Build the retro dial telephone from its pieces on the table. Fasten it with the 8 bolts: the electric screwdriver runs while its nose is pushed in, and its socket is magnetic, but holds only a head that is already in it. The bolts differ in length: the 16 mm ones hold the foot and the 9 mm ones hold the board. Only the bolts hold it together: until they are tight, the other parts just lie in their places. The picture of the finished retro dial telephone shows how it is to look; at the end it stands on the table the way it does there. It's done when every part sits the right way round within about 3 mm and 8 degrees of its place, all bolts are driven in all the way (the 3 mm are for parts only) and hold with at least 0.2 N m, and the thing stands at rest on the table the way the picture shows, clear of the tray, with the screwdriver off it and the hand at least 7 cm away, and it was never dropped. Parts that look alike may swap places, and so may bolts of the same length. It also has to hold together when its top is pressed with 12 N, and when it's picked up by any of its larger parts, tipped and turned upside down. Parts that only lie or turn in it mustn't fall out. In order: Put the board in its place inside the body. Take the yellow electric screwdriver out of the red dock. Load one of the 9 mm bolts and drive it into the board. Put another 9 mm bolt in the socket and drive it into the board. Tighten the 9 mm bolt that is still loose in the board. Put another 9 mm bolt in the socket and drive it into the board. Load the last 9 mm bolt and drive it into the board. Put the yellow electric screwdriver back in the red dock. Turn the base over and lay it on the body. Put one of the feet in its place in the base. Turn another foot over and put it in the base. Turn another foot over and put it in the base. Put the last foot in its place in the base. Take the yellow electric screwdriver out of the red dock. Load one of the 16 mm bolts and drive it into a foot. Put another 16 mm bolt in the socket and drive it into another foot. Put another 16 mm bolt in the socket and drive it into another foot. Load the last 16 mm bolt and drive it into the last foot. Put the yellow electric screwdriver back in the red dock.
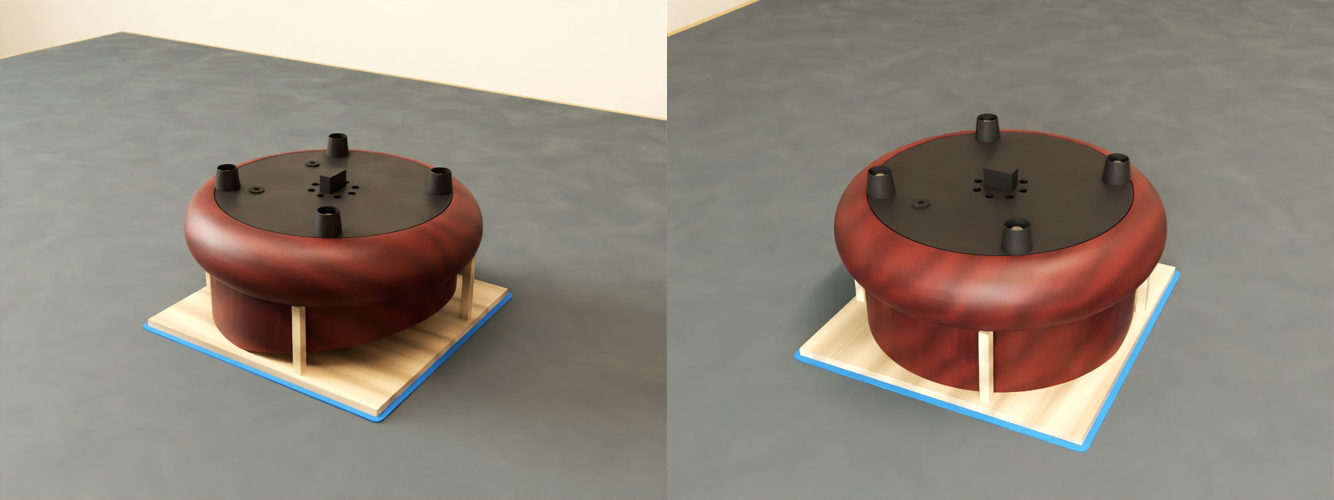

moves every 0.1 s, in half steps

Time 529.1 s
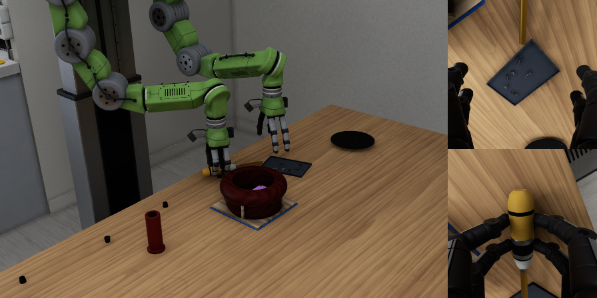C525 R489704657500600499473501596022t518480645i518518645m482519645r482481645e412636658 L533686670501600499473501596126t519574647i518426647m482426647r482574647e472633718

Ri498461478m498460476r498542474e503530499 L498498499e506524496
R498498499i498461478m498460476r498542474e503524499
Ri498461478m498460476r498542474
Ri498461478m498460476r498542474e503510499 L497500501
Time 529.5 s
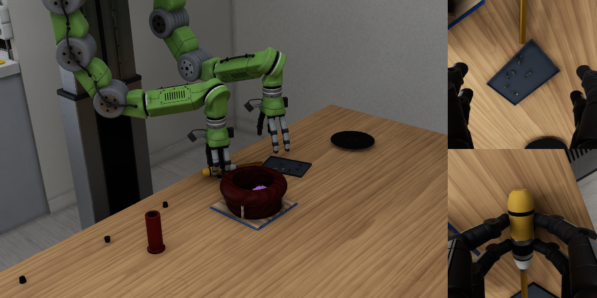C525 R489704657500600499473501596022t518480645i518518645m482519645r482481645e412641658 L533686670501600499473501596126t519574647i518426647m482426647r482574647e472637717

Ri498461478m498460476r498542474
R497500501i498461478m498460476r498542474
Ri498461478m498460476r498542474
Ri498461478m498460476r498542474
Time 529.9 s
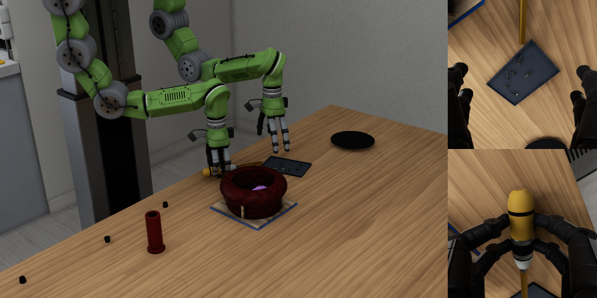C525 R489704657500600499473501596022t518480645i518518645m482519645r482481645e412642658 L533686670501600499473501596126t519574647i518426647m482426647r482574647e473637717

Ri498461478m498460476r498542474
Ri498461478m498460476r498542474
Ri498461478m498460476r498542474
Ri498461478m498460476r498542474
Ri498461478m498460476r498542474
Ri498461478m498460476r498542474
Ri498461478m498460476r498542474
Ri498461478m498460476r498542474
Ri498461478m498460476r498542474
Ri498461478m498460476r498542474
Ri498461478m498460476r498542474
Ri498461478m498460476r498542474
Ri498461478m498460476r498542474
Ri498461478m498460476r498542474
Ri498461478m498460476r498542474
Ri498461478m498460476r498542474
Ri498461478m498460476r498542474
Ri498461478m498460476r498542474
Ri498461478m498460476r498542474
Ri498461478m498460476r498542474
Ri498461478m498460476r498542474
Ri498461478m498460476r498542474
Ri498461478m498460476r498542474
Ri498461478m498460476r498542474
Rt501527486i498461478m498460476r498542474
Ri498461478m498460476r498542474
Ri498461477m498460476r498542473
Ri498461478m498460476r498542474
Rt500527487i498461478m498460476r498542474
Ri498461478m498460476r498542474
Ri498461477m498460476r498542473
Ri498461477m498460476r498542473
Ri498461477m498460476r498542473
Ri498461478m498460476r498542474
Ri498461478m498460476r498542474
Ri498461477m498460476r498542473
Ri498461477m498460476r499542473
Ri498461477m498460476r499542473
Ri498461478m499460477r499542474
Ri499461478m499460477r499542474
Ri499461478m499460476r499542474
Ri499461478m499460476r499542474
Ri499461478m499460476r499542474
Ri499461478m499460476r499542474
Ri499461478m499460476r499542474
Ri499461478m499460476r499542474
Ri499461478m499460476r499542474
Ri499461478m499460476r499542474
Ri499461478m499460476r499542474
Ri499461478m499460476r499542474
Rt499527487i499461478m499460476r499542474
Ri499461478m499460476r499542474
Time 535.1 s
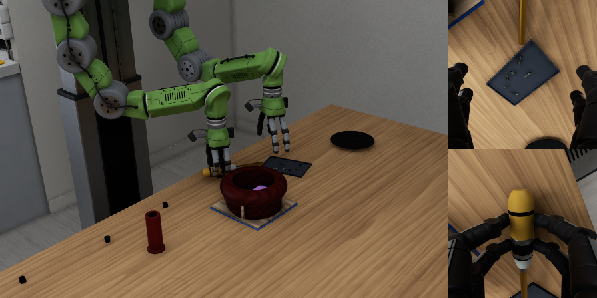C525 R489704657500600499473501596022t519480645i518518645m482519645r482481645e412642658 L533686670501600499473501596126t519574647i518426647m482426647r482574647e473637717

Ri499461478m499460476r499542474
Ri499461478m499460476r499542474
Ri499461478m499460476r499542474
Ri499461478m499460476r499542474
Ri499461478m499460476r499542474 Lt500497500i500503500m500504500r500496500
Ri499461478m499460476r499542474 L498500499500496500500t500495500i500505500m500505500r500495500
R500498500i499461478m499460476r499542474 L501502498502492501500t500492500i500508500m500508500r500492500
R504498502i499461478m499460476r499542474 L504504500502484501500t500489500i500511500m500511500r500490500
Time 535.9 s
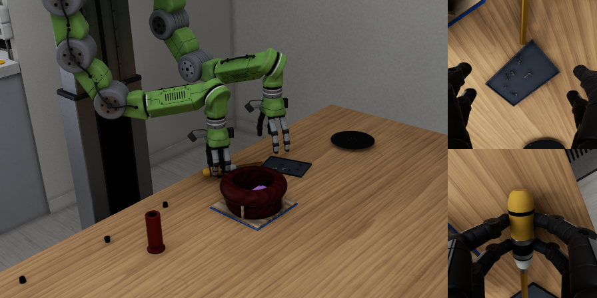C525 R489704657500600499473501596022t518480645i518518645m482519645r482481645e412642658 L533687670500600500470500595121t519568647i518432647m482431647r482568647e473637717

R505498502501498498500i499461478m499460476r499542474 L504506500502478501500t500490500i500511500m500511500r500489500
R504496502i499461478m499460476r499542474 L505510502504470500500t500493500i500511500m500510500r500489500
Ri499461478m499460476r499542474 L507514503504464500500t500495500i500511500m500510500r500490500
Ri499461478m499460476r499542474 L510516502504462500500t500495500i500511500m500511500r500489500
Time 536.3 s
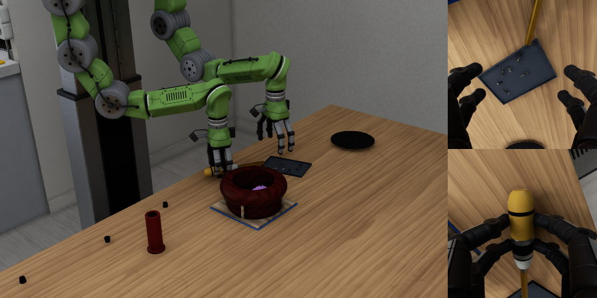C525 R491704658501600499472501596022t518480645i518518645m482519645r482481645e413642658 L535689670499600503450497586096t519557647i518445647m482444647r482555647e475636716

Ri499461478m499460476r499542474 L513514501504460500500t500494500i500511500m500510500r500489500
Ri499461478m499460476r499542474 L514514502504460500500t500493500i500511495m500511496r500489496
Ri499461478m499460476r499542474 L512514503505462498500t500492500i500511490m500511491r500489491
Ri499461478m499460476r499542474 L510514502505462498500t500492499i500512485m500512486r500488485
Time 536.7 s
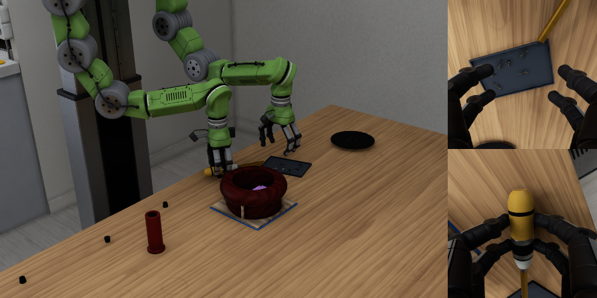C525 R491704658501600499472501596022t518480645i518518645m482519645r482481645e413642658 L539693671498600506426494567073t519549647i518460643m482459643r482541643e478635713

Ri499461478m499460476r499542474 L510514502505462498500t500491495i500511488m500511487r500489487
Ri499461478m499460476r499542474 L512514503505462498500t500491492i500511493m500511492r500490492
Ri499461478m499460476r499542474 L510514502503464497500t500491488i500510497m500511496r500490497
Ri499461478m499460476r499542474 L510514502504464495500t500489488i500511499m500510499r500489499
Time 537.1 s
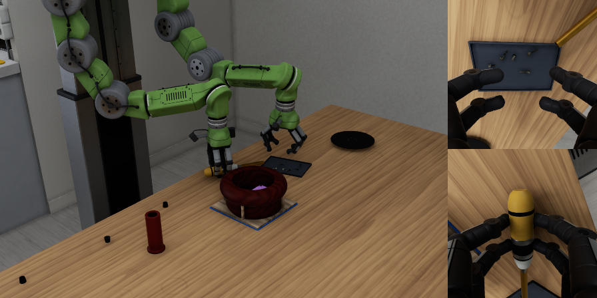C525 R491704658501600499472501596022t518480645i518518645m482519645r482481645e413642658 L542696671496600509410493543048t519537639i518474631m482473631r482527631e481634711

Ri499461478m499460476r499542474 L510516502506464496500t500497495i500505500m500505500r500495500
Ri499461478m499460476r499542474 L511514500506462496500t500499497i500505500m500505500r500495500
Ri499461478m499460476r499542474 L511514500506462496500t500500498i500505500m500505500r500495500
Ri499461478m499460476r499542474 L510514502506462496500t500497498i500505500m500505500
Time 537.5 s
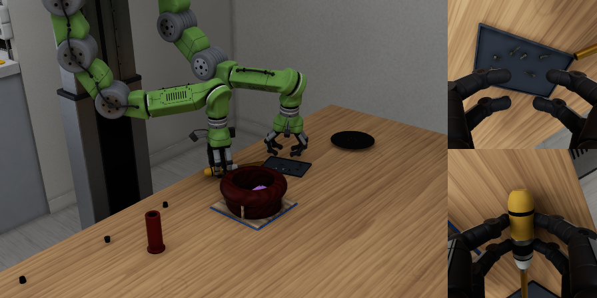C525 R491704658501600499472501596022t518480645i518518645m482519645r482481645e413642658 L545700672495599513401493515036t519533632i518481631m482480631r482520631e485633709

Ri499461478m499460476r499542474 L510514502507460494500t500496499i500505500m500505500r500495500
Ri499461478m499460476r499542474 L511512500505462494500i500505500m500505500r500495500
R497498501500500500500i499461478m499460476r499542474 L510512502505464494500i500505500m500505500r500495500e515502491
Ri499461478m499460476r499542474 L508510501504470495500i500505500m500505500r500495500
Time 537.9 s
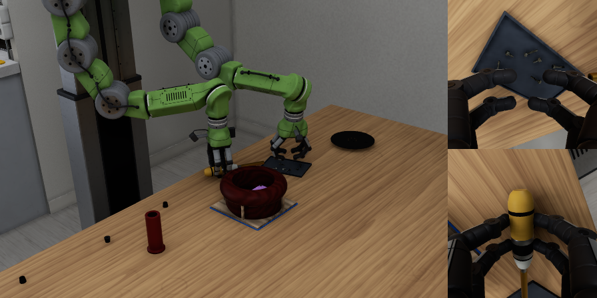C525 R491704658501600499472501596022t518480645i518518645m482519645r482481645e413642658 L547704672495599516401497485026t519529631i518487631m482486631r482514631e488632707

Ri499461478m499460476r499542474 L506508501503476497500i500505500m500505500r500495500
Ri499461478m499460476r499542474 L504504502503484497500i500505500m500505500r500495500
Ri499461478m499460476r499542474 L501502503503492497500t500505502i500505500m500505500r500495500
Ri499461478m499460476r499542474 L499498502501496498500i500505500m500505500r500495500
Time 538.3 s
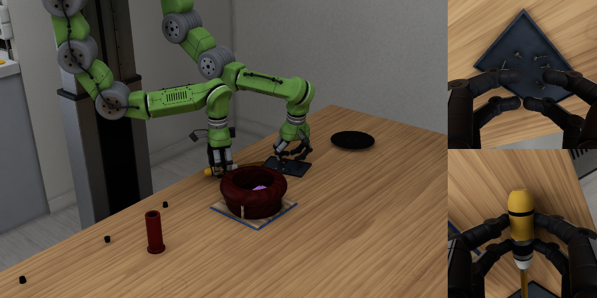C525 R491704658500600499472501596022t518480645i518518645m482519645r482481645e413643658 L549705673494598518404500472021t519529631i518492631m482492631r482508631e490632706

Ri499461478m499460476r499542474 L497498501t500503502i500502499m500502499r500498499
Ri499461477m499460476r499542474 Lt500496498i500505496m500505496r500495496
Ri499461477m499460476r499542474 Lt500491496i500509493m500510493r500490493
Ri499461478m499460476r499542474 Lt500490496i500511493m500512492r500488492
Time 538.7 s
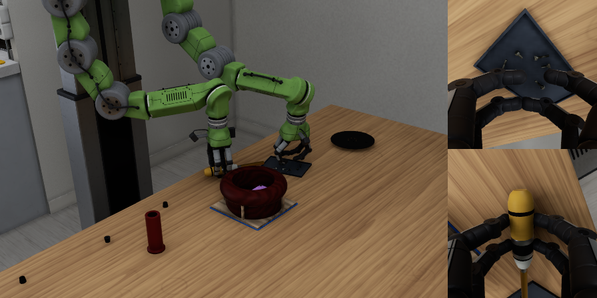C525 R491704658500600499472501596022t518480645i518518645m482519645r482481645e413643658 L549705673494598518404500471014t519528631i518498627m482494629r482506629e490632706

Ri499461478m499460476r499542474
Ri499461478m499460476r499542474 Lt500498499i500503498
Ri499461477m499460476r499542474 Lt500492498i500503500m500515493r500485493
Ri499461477m499460476r499542474
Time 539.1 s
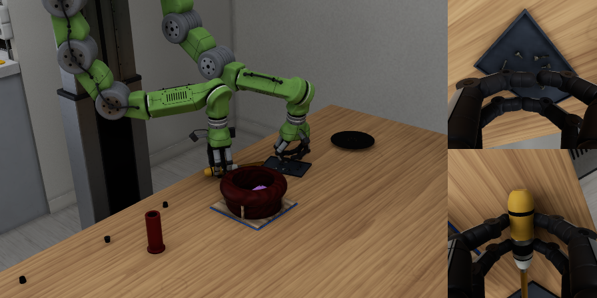C525 R491704658500600499472501596022t518480645i518518645m482519645r482481645e413643658 L549705673494598518404500471000t519521628i518506623m482494630r482506630e490632706

Ri499461478m499460476r499542474 Lt500493498m500515492r500485492
Ri499461478m499460476r499542474 Lt500495498
Ri499461478m499460476r499542474 Lt500495498m500515490
Ri499461477m499460476r499542474 Lt500495498
Ri499461477m499460475r499542474 Li500503498
Ri499461477m499460475r499542474 Lt500495498
Ri499461478m499460476r499542474
Ri499461478m499460476r499542474
Ri499461477m499460476r499542474
Ri499461477m499460475r499542474
Ri499461477m499460475r499542474
Ri499461478m499460476r499542474
Ri499461478m499460476r499542474
Ri499461477m499460475r499542474
Ri499461477m499460475r499542474
Ri499461477m499460475r499542474
Ri499461477m499460475r499542473
Ri499461477m499460475r499542473
Rt501527487i499461477m499460475r499542474
Ri499461477m499460475r499541474
Ri499461477m499460475r499542474
Rt500527487i499461477m499460475r499542473
Ri499461477m499460475r499542473
Ri499461477m499460475r499542473
Ri499461477m499460475r499542473
Ri499461477m499460475r499542473
Ri499461477m499460475r499542473
Ri499461477m499460475r499542473
Ri499461477m499460475r499542473
Ri499461477m499460475r499542473
Ri499461477m499460475r499542473
Ri499461477m499460475r499542473
Ri499461477m499460475r499542473
Ri499461477m499460475r499542473
Ri499461477m499460475r499542473
Ri499461477m499460475r499542474
Ri499461477m499460475r499542474
Ri499461477m499460475r499542473
Ri499461477m499460475r499542473
Ri499461477m499460475r499542473
Ri499461477m499460475r499542474
Ri499461477m499460475r499542474
Ri499461477m499460475
Ri499461477m499460475
Ri499461477m499460475 L498498499500498500500t500496498
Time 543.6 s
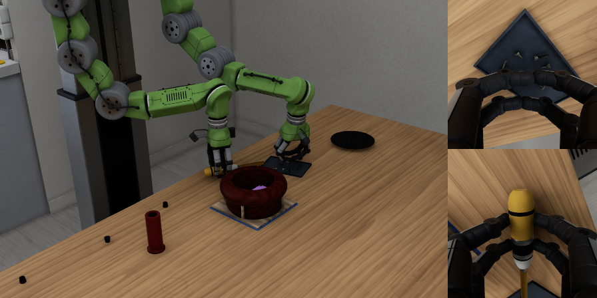C525 R491704658500600499472501596022t519480645i518519645m482519645r482481645e413643658 L549705673494598518404500471000t519517629i518504625m482494631r482505631e490632706

Ri499461477m499460475 L496498498498490499500t500495499i500499500m500511493r500490493
Ri499461477m499460475 L495498498499478497500t500495500i500491503m500501497r500499497
Ri499461477m499460475 L494498493497460497500t500495501i500486505m500495499r500505499
Ri499461477m499460475 L496498489495442496500t500497501i500487505m500494500r500506500
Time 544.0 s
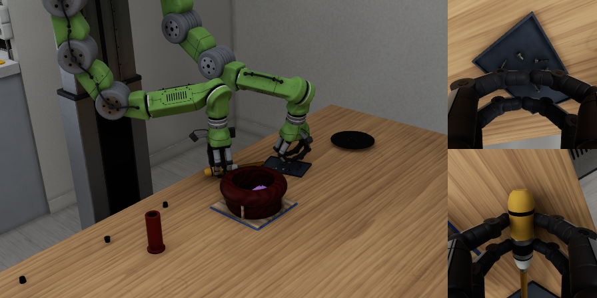C525 R491704658500600499472501596022t519480645i518519645m482519645r482481645e413643658 L548705672492598516411500455000t519513629i518497628m482493630r482507630e490631706

Ri499461477m499460475 L494500489495430496500t500500501i500490503m500494501r500506501
Ri499461477m499460475 L492500488495424496500
Ri499461477m499460475 L494498489497426497500t500501500i500497500m500497500r500503500
Ri499461477m499460475 L495498491498436499500i500498500
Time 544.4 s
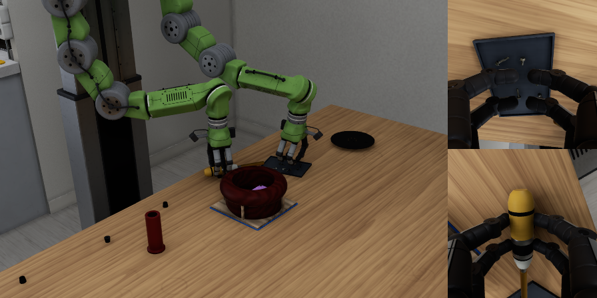C525 R491704658500600499472501596022t519480645i518519645m482519645r482481645e413643658 L547706669489599508448501414009t519513630i518488631m482487631r482513631e491630706

Ri499461477m499460475 L496500494498454499500
Ri499461477 L495500496498470499500
L496498498500486500500
L498496499500496500500
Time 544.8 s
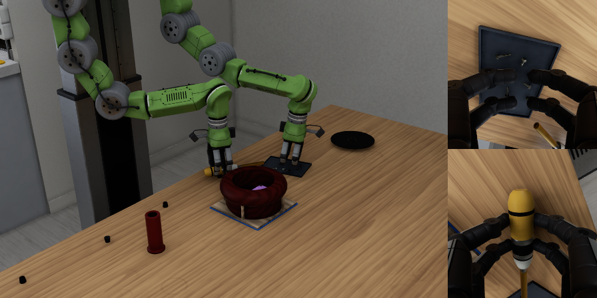C525 R491704658500600499472501596022t519480645i518519645m482519645r482481645e413643658 L547706668487599504471500404011t519513630i518487631m482486631r482514631e491629707

hold
hold
hold
hold
hold
hold
Rt499527487
hold
hold
Rt500527487
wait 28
Ri499461477
Ri499461477
Ri499461477m499460475
Ri499461477m499460475
Ri499461477m499460475
Ri499461477m499460475
Ri499461477m499460475
Ri499461477m499460475
Ri499461477m499460475
Ri499461477m499460475
Ri499461477m499460475
Ri499461477m499460475
Ri499461477m499460475
Ri499461477m499460475
Ri499461477m499460475r499542474
Ri499461477m499460475r499542474
Ri499461477m499460475r499542474
Ri499461477m499460475r499542474
Ri499461477m499460475r499542474
Ri499461477m499460475r499542474
Ri499461477m499460475r499542474
Ri499461477m499460475r499542474
Ri499461477m499460475r499542474
Ri499461477m499460475r499542474
Ri499461477m499460475r499542474 L497500501
Ri499461477m499460475r499542474 L497506501500504500500
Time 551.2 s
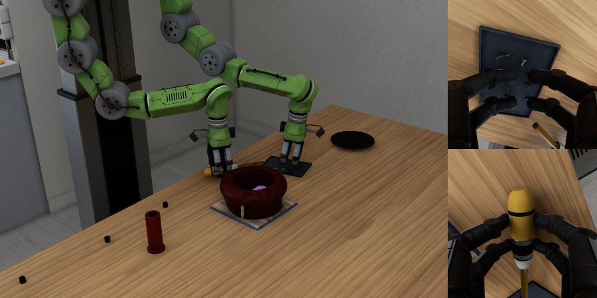C525 R491704658500600499472501596022t518480645i518518645m482519645r482481645e413643658 L547706668487599504471500404011t519513630i518487631m482486631r482514631e491629707

Ri499461477m499460475r499542474 L498514499500506500500
Ri499461477m499460475r499542474 L498522499500508500500
Ri499461477m499460475r499542474 L497526501501508498500
Ri499461477m499460475r499542474 L497518501
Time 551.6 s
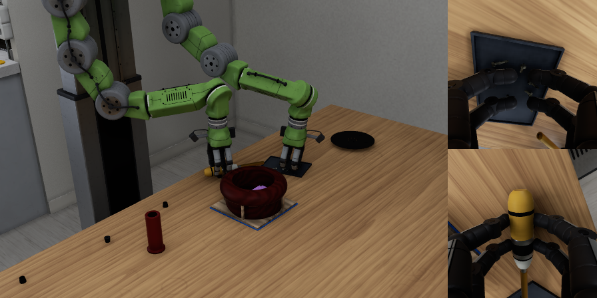C525 R491704658500600499472501596022t518480645i518518645m482519645r482481645e413643658 L547711668487599505466500406011t519513630i518487631m482486631r482514631e492630706

Ri499461477m499460475r499542474 L497510503
Ri499461477m499460475r499542474
Ri499461477m499460475r499542474
Ri499461477m499460475r499542474
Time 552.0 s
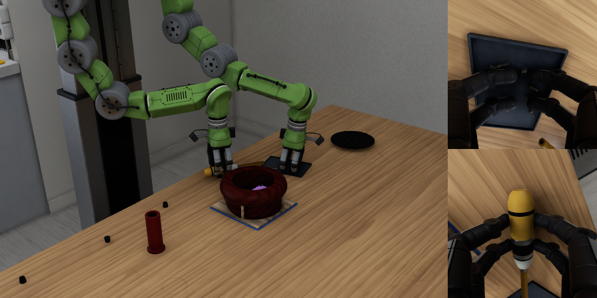C525 R491704658500600499472501596022t518480645i518518645m482519645r482481645e413643658 L547712668488599505466500406011t519513630i518487631m482486631r482513630e492630706

Ri499461477m499460475r499542474
Ri499461477m499460475r499542474
Ri499461477m499460475r499542474
Ri499461477m499460475r499542474
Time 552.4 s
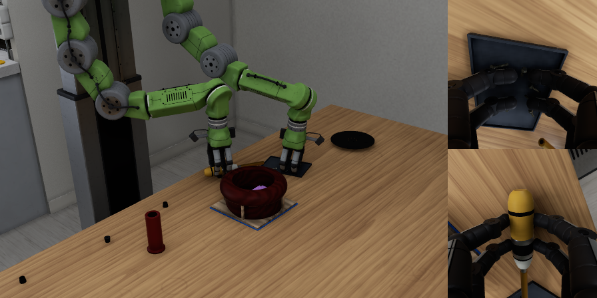C525 R491704658500600499472501596022t518480645i518518645m482519645r482481645e413643658 L547712668488599505466500406011t519513630i518487631m482486631r482513630e492630706

Ri499461477m499460475r499542474
Ri499461477m499460475r499542474 Lr500500501
Ri499461477m499460475r499542474 L498500499
Ri499461477m499460475r499542474 L498504499
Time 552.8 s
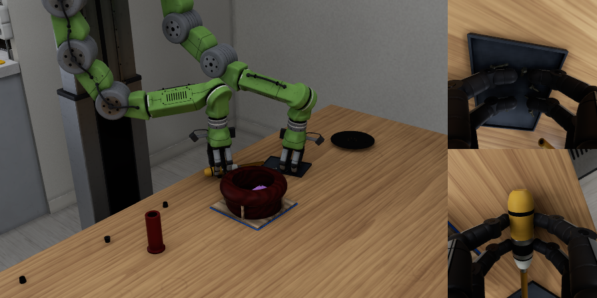C525 R491704658500600499472501596022t518480645i518518645m482519645r482481645e413643658 L547712668488599505466500406011t519513630i518487631m482486631r482513630e492630706

Ri499461477m499460475r499542474 L497506501
Ri499461477m499460475r499542474 L497506501
Ri499461477m499460475r499542474 L497506503r500502502
R500498500i499461477m499460475r499542474 L497508503r500503503
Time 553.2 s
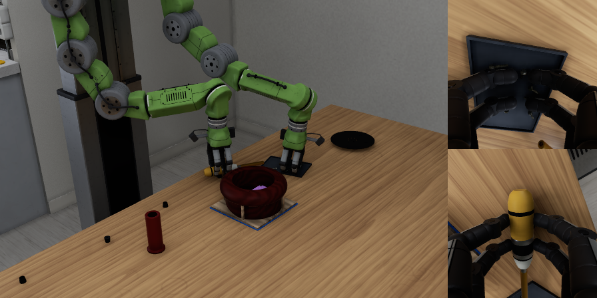C525 R490704658500600499472501596022t518480645i518518645m482519645r482481645e413643658 L547713668488599504466500406010t519513630i518487630m482486631r482512629e492630706

Ri499461477m499460475r499542474 Lm500501499r500501501
Ri499461477m499460475r499542474 Lt500498500i500503499m500504498r500498500
Ri499461477m499460475r499542474 Lt500497499i500505498m500506497r500496499
Ri499461477m499460475r499542474 L495506502
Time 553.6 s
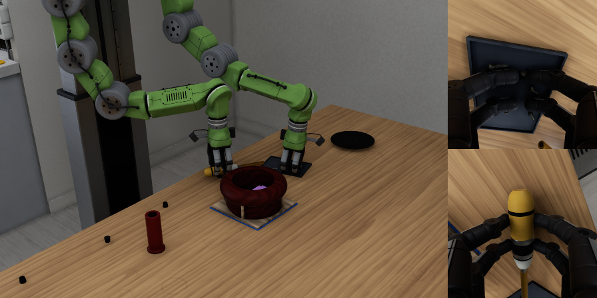C525 R491704658500600499472501596022t518480645i518518645m482519645r482481645e413643658 L548713668488599504466500406006t519511629i518489629m482489629r482510629e492630706

Ri499461477m499460475r499542474 Lm500503499
Ri499461477m499460475r499542474 Lt500499501i500502500m500502500r500498500
Ri499461477m499460475r499542474 L496506505
Ri499461477m499460475r499542474 Lt500498501i500502500r500498500
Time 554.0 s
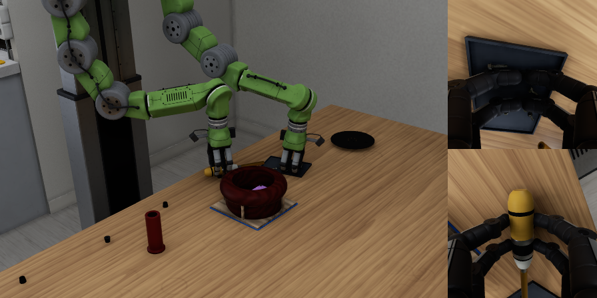C525 R491704658500600499472501596022t518480645i518518645m482519645r482481645e413643658 L547713668489599504466500406002t519510628i518491628m482492628r482507628e492630706

Ri499461477m499460475r499542474 L494508504i500502500m500502500
Ri499461477m499460475r499542474
Ri499461477m499460475r499542474 Li500503500r500498499
Ri499461477m499460475r499542474
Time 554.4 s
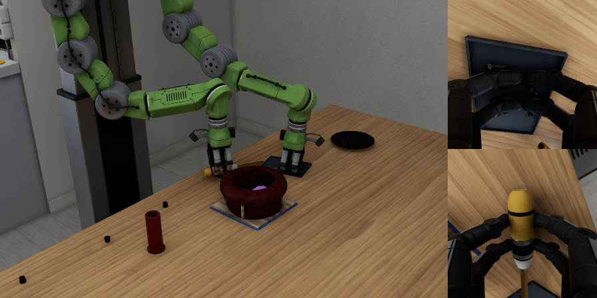C525 R491704658500600499472501596022t518480645i518518645m482519645r482481645e413643658 L547713668489599504466500406001t519509628i518492628m482493629r482507629e492630706

Ri499461477m499460475r499542474 Lt500498501
Ri499461477m499460475r499542474 Lm500502499
Ri499461477m499460475r499542474
Ri499461477m499460475r499542474 Li500503500r500497499
